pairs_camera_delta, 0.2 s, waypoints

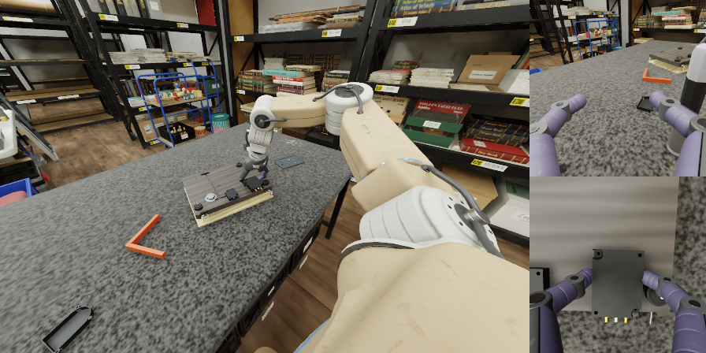R -47 18 710, -16 62 77, 86 -30 41, 48, tips 0 -32 146, 0 32 146. L -498 318 67, -9 -48 87, 100 -4 8, 69, tips 0 43 146, 0 -42 147. Base. Head -50 35. Camera 1261, 0 -82 -57

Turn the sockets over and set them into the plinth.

R: position x=+0 y=+2 z=+2 rotation rx=+0.0 ry=-0.4 rz=-0.3 grip=-15 thumb thumb_x=+0 thumb_y=+23 thumb_z=-7 index index_x=+0 index_y=-33 index_z=-12 | L: position x=+0 y=+0 z=+0 grip=+1 thumb thumb_x=+0 thumb_y=+1 thumb_z=+0 index index_x=+0 index_y=-1 index_z=+0 | base forward=+0 left=+0 turn_left=+0.0
